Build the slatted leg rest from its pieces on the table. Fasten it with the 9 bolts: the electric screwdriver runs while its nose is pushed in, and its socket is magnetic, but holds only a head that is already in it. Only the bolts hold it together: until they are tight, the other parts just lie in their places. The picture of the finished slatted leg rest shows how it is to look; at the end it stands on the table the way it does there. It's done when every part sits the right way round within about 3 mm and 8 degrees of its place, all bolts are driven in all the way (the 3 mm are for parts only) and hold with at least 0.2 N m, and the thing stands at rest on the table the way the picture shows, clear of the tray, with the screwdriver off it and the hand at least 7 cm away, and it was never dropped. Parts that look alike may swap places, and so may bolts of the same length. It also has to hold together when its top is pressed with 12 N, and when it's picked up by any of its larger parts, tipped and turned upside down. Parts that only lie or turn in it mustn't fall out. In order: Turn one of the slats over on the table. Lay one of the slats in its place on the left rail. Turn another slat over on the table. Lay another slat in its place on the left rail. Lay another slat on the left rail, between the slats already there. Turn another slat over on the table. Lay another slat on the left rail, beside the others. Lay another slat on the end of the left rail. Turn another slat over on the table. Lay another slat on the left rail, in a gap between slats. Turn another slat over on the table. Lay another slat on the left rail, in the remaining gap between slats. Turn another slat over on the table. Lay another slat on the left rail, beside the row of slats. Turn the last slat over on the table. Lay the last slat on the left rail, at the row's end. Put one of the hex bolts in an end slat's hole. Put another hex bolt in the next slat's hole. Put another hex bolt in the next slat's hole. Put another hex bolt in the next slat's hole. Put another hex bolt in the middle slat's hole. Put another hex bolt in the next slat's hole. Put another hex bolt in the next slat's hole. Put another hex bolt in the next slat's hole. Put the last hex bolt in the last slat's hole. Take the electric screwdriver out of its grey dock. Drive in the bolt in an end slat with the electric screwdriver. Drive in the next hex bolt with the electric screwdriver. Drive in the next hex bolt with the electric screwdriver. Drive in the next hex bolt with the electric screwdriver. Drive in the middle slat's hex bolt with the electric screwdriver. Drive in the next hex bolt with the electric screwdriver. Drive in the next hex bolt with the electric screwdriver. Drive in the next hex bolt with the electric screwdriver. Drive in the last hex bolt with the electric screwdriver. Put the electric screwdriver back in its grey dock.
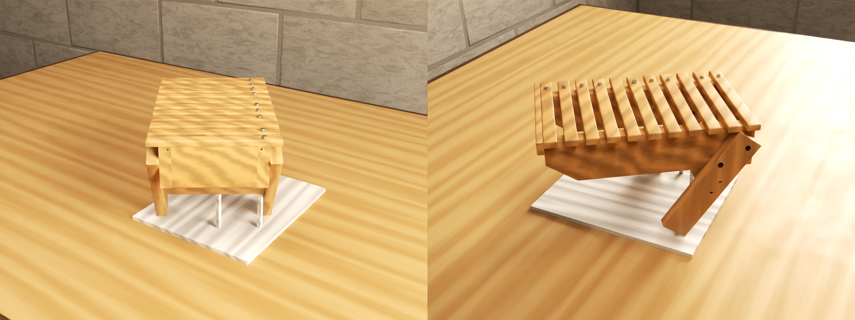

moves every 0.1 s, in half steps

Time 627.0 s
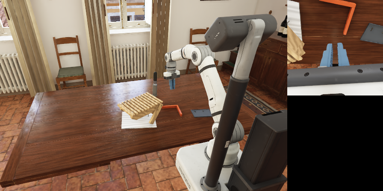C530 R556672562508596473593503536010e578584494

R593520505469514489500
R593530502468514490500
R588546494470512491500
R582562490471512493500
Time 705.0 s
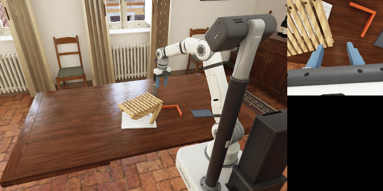C530 R531657545498600498587503550050e576567469

B507500498
R502500504 B515500497
R506502506500502500500 B523500494
R510502507 B529500491
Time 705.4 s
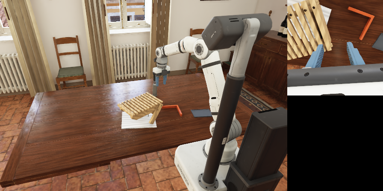C530 R530657551498600498587503549050e574567475

R511500505500502500500 B535499487
R513498506500502500500 B541499485
R513500509500502500500 B546498484
R508502506500502500500 B548498484
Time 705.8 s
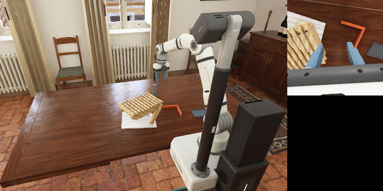C530 R531657570498600499589503546050e572567492

R505502503 B549498485
R500500500 B548497487
R498500499 B546497488
R497500498 B543497490
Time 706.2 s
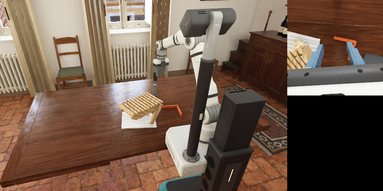C530 R533657593497600499591503541050e570567513

R493498496500498500500 B538496494
R490498493500496500500 B533496498
R487498491500496500500 B526496504
R483498489500496500500 B518495508
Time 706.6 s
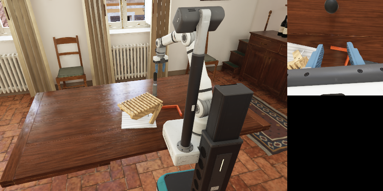C530 R533657608497600498592503540050e568567527

R485498490 B510495508
R490500493500498500500
R495500497
hold
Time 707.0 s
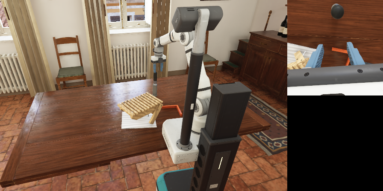C530 R529657609498600498591503542050e567567529

R503498499
hold
R504498501
hold
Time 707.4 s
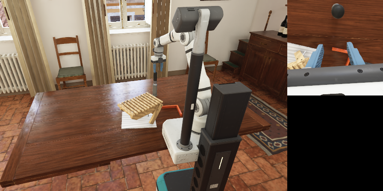C530 R529657609498600498591503542050e567567529

R502500501
hold
hold
B500500500
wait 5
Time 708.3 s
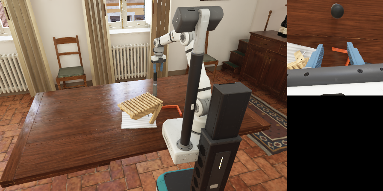C530 R530657609498600498591503542050e567567529

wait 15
R500500500500500500505
R499496504500498500500
R498494513500494500500
R495492528500488500500
R491488542500482500497
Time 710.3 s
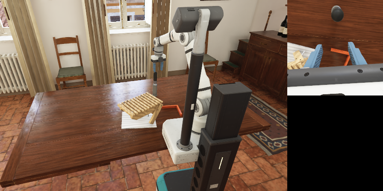C530 R529656612498600498589503546055e566569531

R488484550500480500500
R487482552500478500500
R487484544502480501500
R488488535502484501500
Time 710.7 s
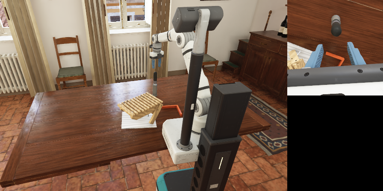C530 R526653622498600498581503559052e563574539

R492492523500488500500
R494496515
R497498508502498501500
hold
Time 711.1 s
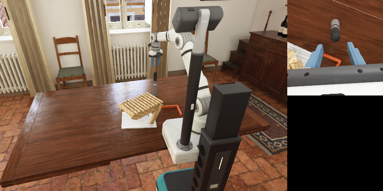C530 R525652626498600498577503564052e562577542

hold
hold
hold
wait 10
R500504500
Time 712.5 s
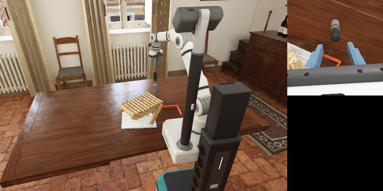C530 R525651626497600498577503564052e562576541

R502514501
R500532500
R499554497
R499568497
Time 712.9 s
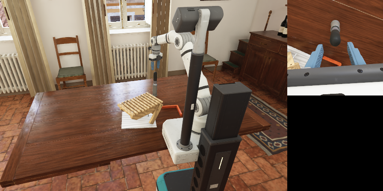C530 R525660626497600498577503564052e562577543

R501570498
R502568501
R502566501
R502564501
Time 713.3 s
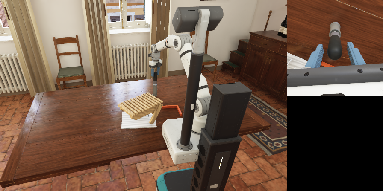C530 R525675626497600498577503564052e560580546

R500560500
R497550501
R497536501
R500520500
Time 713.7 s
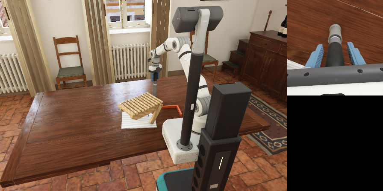C530 R525684626497600498577503564052e559584549

R500508500
hold
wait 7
R500502500
R500506500
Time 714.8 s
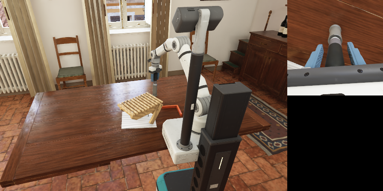C530 R525685626497600498577503564052e559584549

R501508498
R502506497
R501504498
R500500500
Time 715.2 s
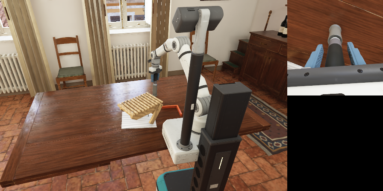C530 R525686626497600499577503564052e559584550

hold
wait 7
R500500500500500500460
R501500498500500500460
R501500498500500500460
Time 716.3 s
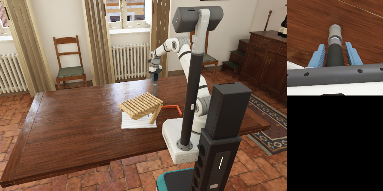C530 R525686626497600498577503564040e559584550

R500500500500500500461
R500500500
hold
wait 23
R500494500
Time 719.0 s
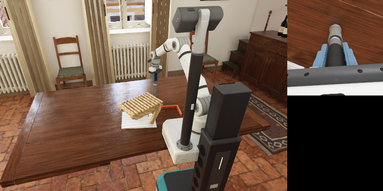C530 R525686626497600498577503564031e559584550

R501482498
R501458498
R501428498
R498406499
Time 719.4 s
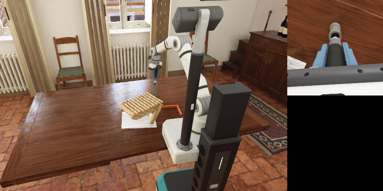C530 R525676626497600498577503564031e560581547

R494394494
R484394484
R469402474
R451418462
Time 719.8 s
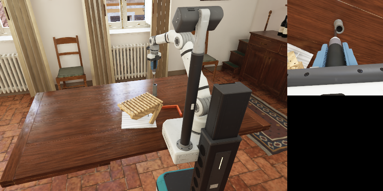C530 R520654622498600499577503564031e561576540

R434436448
R423452438
R419466433
R422474430
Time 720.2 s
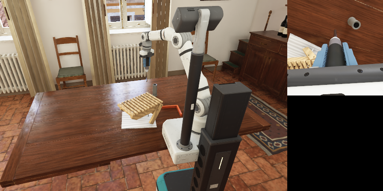C530 R504645609498600499577503564031e556572532

R424476427
R428476425
R429480423
R433484421498500499500
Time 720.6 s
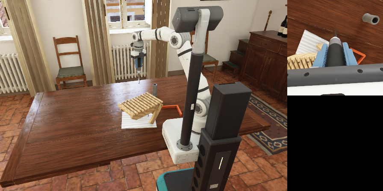C530 R489641592498600499577503564031e552570525

R437482419
R443480416
R448478412
R448480409
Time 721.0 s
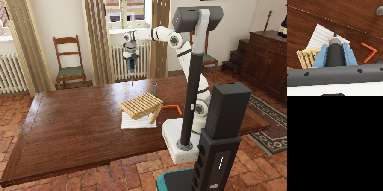C530 R477638574498600498577502564031e549568517

R447486404
R448492402
R451492401
R455494402
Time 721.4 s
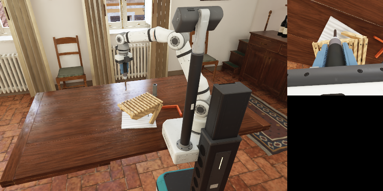C530 R466636553498600498577502564031e547566508

R463496400
R471500403
R475500408
R478502418
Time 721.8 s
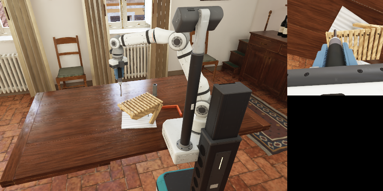C530 R460636533498600498577502564031e546564501

R481502432
R488500451
R492498468
R495498482
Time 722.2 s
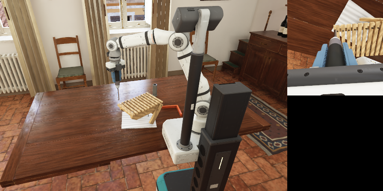C530 R457637524498600498577503564031e546564497

hold
hold
hold
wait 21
R500502500
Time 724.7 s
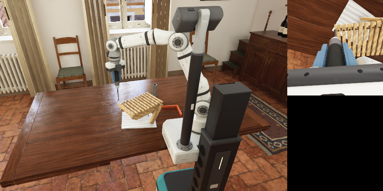C530 R457637523498600498577503564031e546564497

R500512500
R498522499
R500528500
R502528501
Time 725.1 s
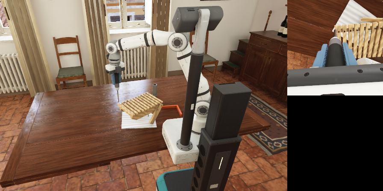C530 R457641523498600498577503564031e545564497

R502520501
R500510500
R500504500
hold
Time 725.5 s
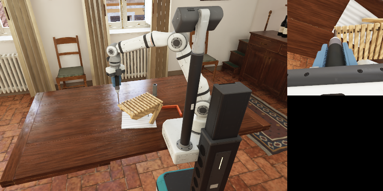C530 R457645523498600498577503564031e544565497

R502498501
hold
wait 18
R500500500
hold
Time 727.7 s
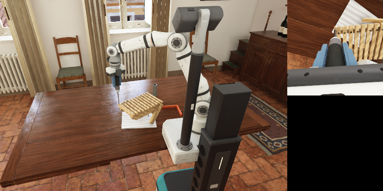C530 R457645524498600498577503564031e544565497

R501500498
R501500498
hold
R500500500
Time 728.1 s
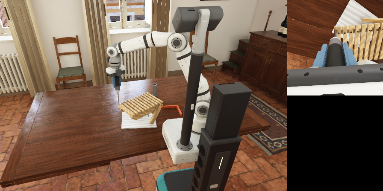C530 R457645524498600498577503564031e544565497

hold
R502500501
R502500501
R500500500
